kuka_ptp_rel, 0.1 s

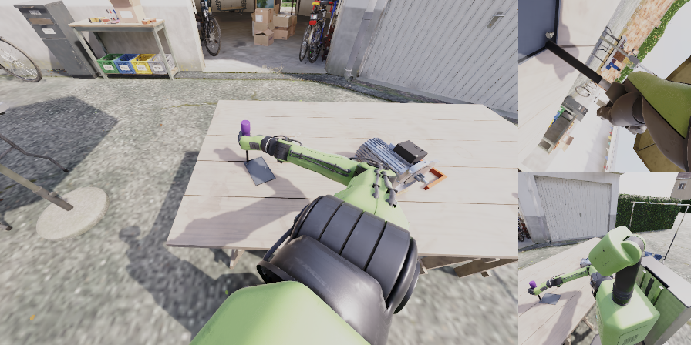R joints -11 61 97 0 -32, 563 -476 127, 85 -51 -9, 50 86 -11, 0, tips 24 61 119, 16 60 124, 6 38 71, -9 35 65. Torso joints 607. Base. Head -48 50. Camera 102 -58 598, 43 -48 -77, -74 -67 0

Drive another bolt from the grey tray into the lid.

PTP_REL {A1 -0.04, A2 -0.10, A3 -0.13, A4 0.15, A5 -0.10}
